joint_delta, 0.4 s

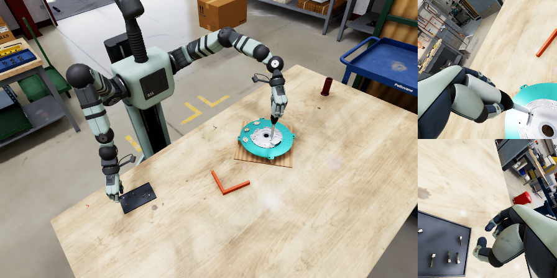R joints 147 20 -20 123 11 17 10, 446 -423 74, 1 1 -100, 77 -63 0, 7, tips 15 25 90, 15 53 91, 6 37 62, -9 34 55. L joints 126 29 41 55 32 -42 -66, 670 264 240, 0 -7 -100, -89 46 -3, 27, tips 13 -19 104, 21 -58 105, 6 -59 105, -8 -36 47. Torso joints 630. Base. Camera 1154 -475 983, -55 42 -72, 66 75 -7

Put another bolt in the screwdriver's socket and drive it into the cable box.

R491499501498503507501501t501501500i500500500m500500500r500500500 L502501499502501500500485t503471489i498513496m499515494 B500500500
